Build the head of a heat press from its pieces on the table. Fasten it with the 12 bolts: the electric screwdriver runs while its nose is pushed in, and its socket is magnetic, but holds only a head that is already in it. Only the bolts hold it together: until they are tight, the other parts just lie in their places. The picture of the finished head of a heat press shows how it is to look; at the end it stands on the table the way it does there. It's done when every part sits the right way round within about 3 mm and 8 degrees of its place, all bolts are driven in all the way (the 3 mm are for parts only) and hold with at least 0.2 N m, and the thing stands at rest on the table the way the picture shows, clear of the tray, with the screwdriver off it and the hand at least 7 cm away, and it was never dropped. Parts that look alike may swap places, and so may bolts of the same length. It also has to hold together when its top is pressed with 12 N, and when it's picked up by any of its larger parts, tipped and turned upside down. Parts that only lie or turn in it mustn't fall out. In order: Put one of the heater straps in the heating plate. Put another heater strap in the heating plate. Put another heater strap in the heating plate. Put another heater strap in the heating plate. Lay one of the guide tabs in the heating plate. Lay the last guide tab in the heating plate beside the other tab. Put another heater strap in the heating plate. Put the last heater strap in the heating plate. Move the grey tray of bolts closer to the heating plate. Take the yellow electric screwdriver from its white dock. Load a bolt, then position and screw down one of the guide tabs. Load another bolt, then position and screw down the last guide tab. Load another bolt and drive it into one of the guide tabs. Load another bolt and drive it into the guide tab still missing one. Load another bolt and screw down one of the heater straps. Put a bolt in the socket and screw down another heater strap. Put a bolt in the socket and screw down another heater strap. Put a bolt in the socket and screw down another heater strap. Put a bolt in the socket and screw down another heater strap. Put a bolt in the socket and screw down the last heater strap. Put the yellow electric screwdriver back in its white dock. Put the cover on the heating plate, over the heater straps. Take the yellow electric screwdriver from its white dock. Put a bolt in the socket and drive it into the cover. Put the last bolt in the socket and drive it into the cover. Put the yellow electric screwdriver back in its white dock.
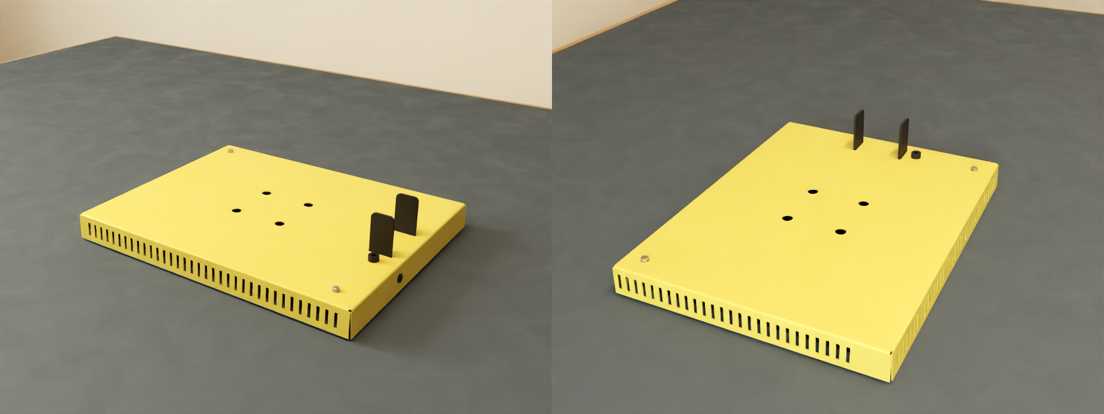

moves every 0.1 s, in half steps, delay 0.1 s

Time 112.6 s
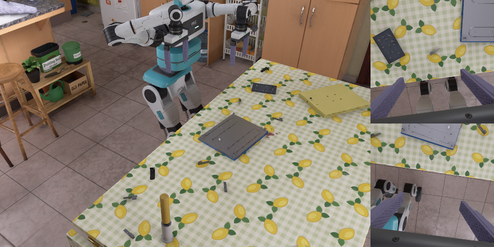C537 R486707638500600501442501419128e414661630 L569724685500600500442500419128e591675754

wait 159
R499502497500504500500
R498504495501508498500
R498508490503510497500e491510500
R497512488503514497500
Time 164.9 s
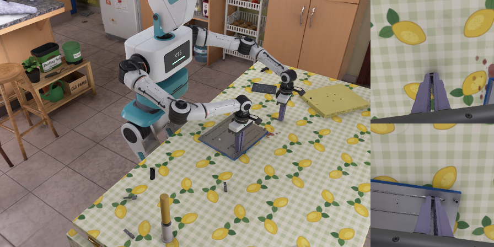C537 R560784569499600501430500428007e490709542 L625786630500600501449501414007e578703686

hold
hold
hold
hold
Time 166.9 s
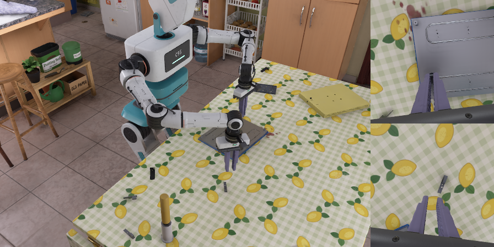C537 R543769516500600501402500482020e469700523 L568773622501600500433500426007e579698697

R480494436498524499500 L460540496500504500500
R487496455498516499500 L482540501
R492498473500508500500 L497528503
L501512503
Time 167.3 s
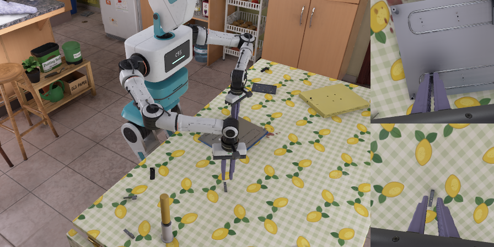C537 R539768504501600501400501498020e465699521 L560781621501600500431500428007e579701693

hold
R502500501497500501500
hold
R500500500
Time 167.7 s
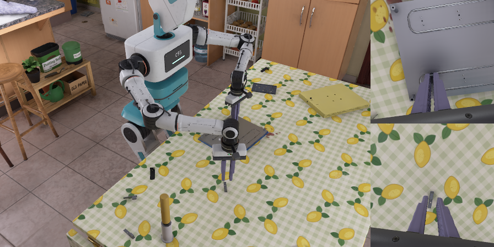C537 R539768503500600501400500498020e465698521 L560781622501600500431500428007e578702694

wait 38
L500502500
L503506503
L505510504
L505512504
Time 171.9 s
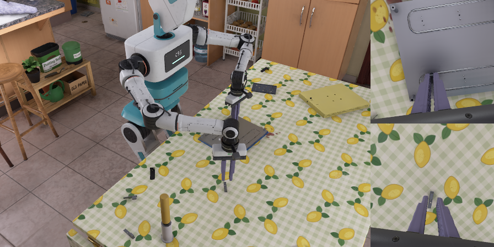C537 R539768503500600501400500498020e465698521 L561782622501600500431500428007e578702694

L502510501
hold
hold
hold
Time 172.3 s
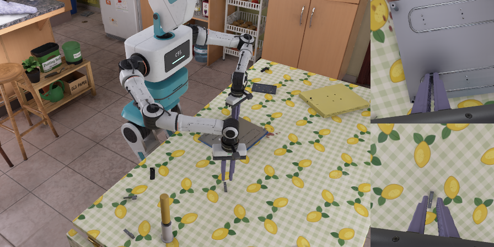C537 R539768503500600501400500498020e465698521 L561784622500600500431500428007e578703694

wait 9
L502502501500500500514
hold
hold
hold
hold
hold
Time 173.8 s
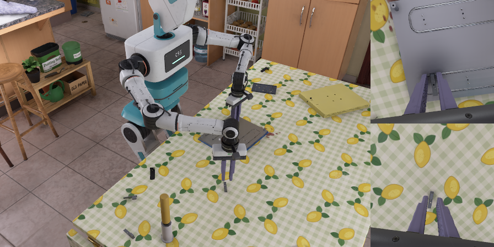C537 R539768503500600501400500498020e465698521 L561784622500600500431500428021e578703694

L498498499
L500484500
L501466503
L502456516500508500500
L503454532500518500503
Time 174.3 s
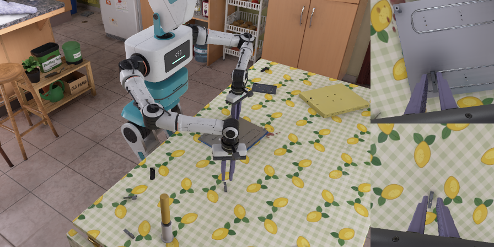C537 R539768503500600501400500498020e465698521 L561779623500600500430500428021e579701695

L512468558500530500500
L520486579500540500500
L522498589502546501500
L521502590502548501497
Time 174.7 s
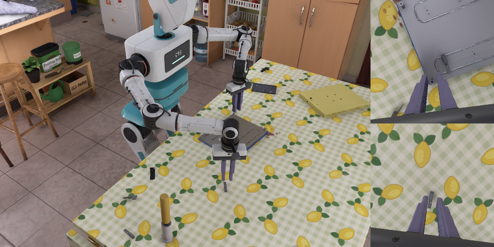C537 R539768503500600501400500498020e465698521 L565773637501600499414500448024e577697709

L521504590502548501500
L521504590502548501493
L521502590502548501500
L521504590502546501500
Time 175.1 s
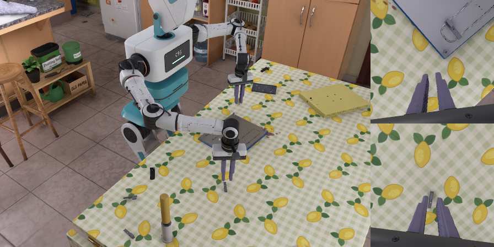C537 R539768503500600501400500498020e465698521 L570774657500600500402500482017e569694729

L518518574500538500500
L513534550501528498500
L508540527503516499500
L504538511
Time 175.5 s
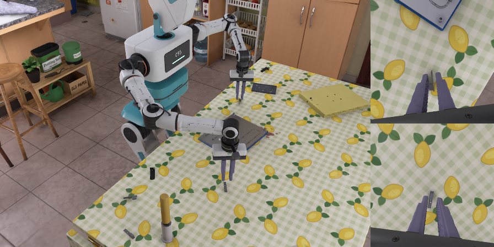C537 R539768503500600501400500498020e465698521 L573779671500600500400500508017e560692742

L501524503
hold
hold
hold
L500500500
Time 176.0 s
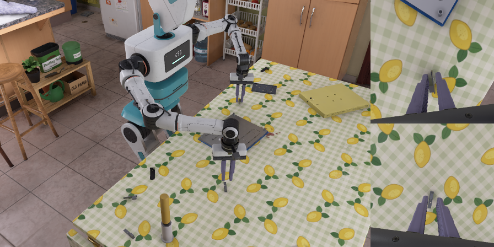C537 R539768503500600501400500498020e465698521 L573783672500600501400500509017e560693742

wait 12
L498504499
L499512497
L499518497
L499518497
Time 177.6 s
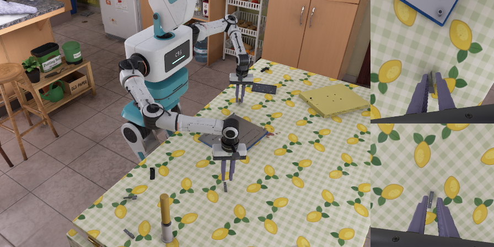C537 R539768503500600501400500498020e465698521 L573784672500600501400500509017e560694741

L499514497
L500508500
hold
hold
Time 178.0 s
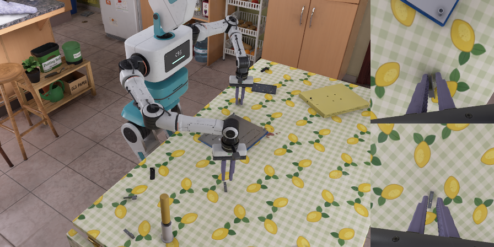C537 R539768503500600501400500498020e465698521 L573787671500600501400500509017e561695740

L500500500500500500483
hold
hold
hold
hold
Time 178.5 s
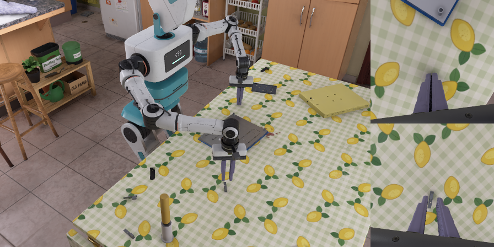C537 R539768503500600501400500498020e465698521 L573787671500600501400500509002e561695740

hold
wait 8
R501498503501502498500 L500498500
R503494519507514499500 L500482500
R504492539513526499500 L497462497498502499500
